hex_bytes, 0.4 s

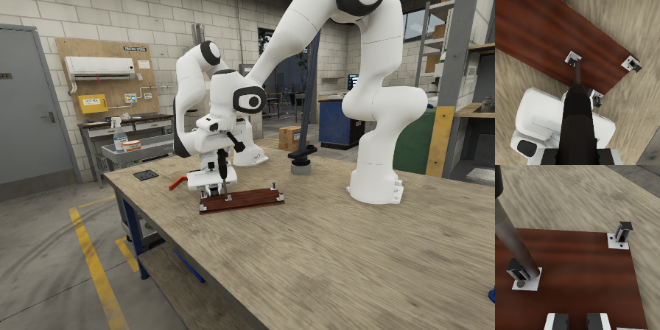R -158 377 856, 17 55 -82, -98 0 -20, 14. L -108 214 816, -15 97 18, -74 0 -67, 28. Camera 1168, -2 30 95, 100 7 0

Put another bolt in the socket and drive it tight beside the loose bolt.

800800800800800800D3E80C7FD835800800800FFD
